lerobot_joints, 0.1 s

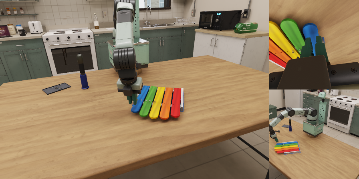R joints 12 74 -7 53 13 73 13, 559 -151 72, -28 19 -94, -56 -83 0, 11. Camera 1168 -337 431, -86 28 -43, 32 95 -4
{"j1.pos": 11.7, "j2.pos": 74.0, "j3.pos": -6.9, "j4.pos": 52.9, "j5.pos": 13.4, "j6.pos": 73.0, "j7.pos": 13.1, "grip.pos": 12}

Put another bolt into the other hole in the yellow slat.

{"j1.pos": 16.0, "j2.pos": 75.6, "j3.pos": -7.5, "j4.pos": 49.4, "j5.pos": 12.1, "j6.pos": 75.2, "j7.pos": 9.1, "grip.pos": 12}
